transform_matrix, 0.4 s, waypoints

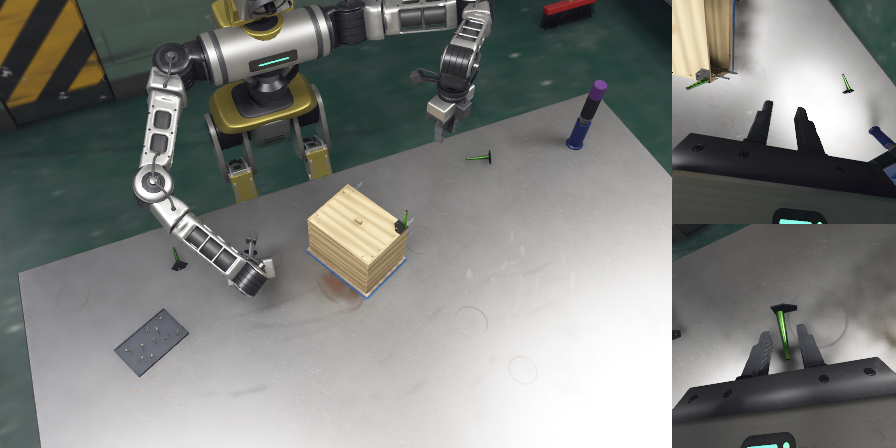R 399 -193 776, -64 9 -76, 16 99 -1, 34. L 400 310 1057, 0 1 -100, -43 90 0, 30. Base. Camera 1249 -285 2148, -53 20 -82, 37 93 -1
right matrix: -0.755 0.155 -0.637 0.399 0.123 0.988 0.095 -0.193 0.644 -0.007 -0.765 0.776; gripper: 0.034
left matrix: -0.900 -0.435 0.002 0.400 -0.435 0.900 0.006 0.310 -0.004 0.004 -1.000 1.057; gripper: 0.030
base: 0.000 0.000 0.000

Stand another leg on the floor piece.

right matrix: -0.755 0.156 -0.637 0.399 0.123 0.988 0.095 -0.193 0.644 -0.007 -0.765 0.776; gripper: 0.000
left matrix: -0.901 -0.434 0.003 0.400 -0.434 0.901 0.006 0.310 -0.005 0.004 -1.000 1.057
